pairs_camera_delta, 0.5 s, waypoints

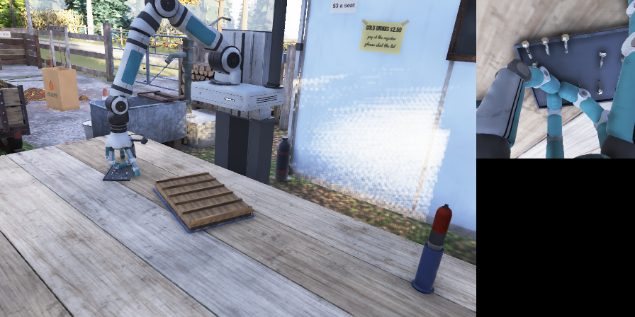R -462 35 1358, -6 94 35, -84 14 -52, 0, tips 0 -6 133, 101 -33 138, 7 7 134, -6 6 134, -102 -33 138. Base. Camera 1293, 5 -94 -34

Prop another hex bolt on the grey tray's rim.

position x=-1 y=+0 z=+0 grip=+6 thumb thumb_x=+0 thumb_y=-3 thumb_z=-1 index index_x=+4 index_y=-1 index_z=-3 middle middle_x=+1 middle_y=+2 middle_z=-1 ring ring_x=-1 ring_y=+2 ring_z=-1 little little_x=-4 little_y=-1 little_z=-3 | base forward=+0 left=+0 turn_left=+0.0
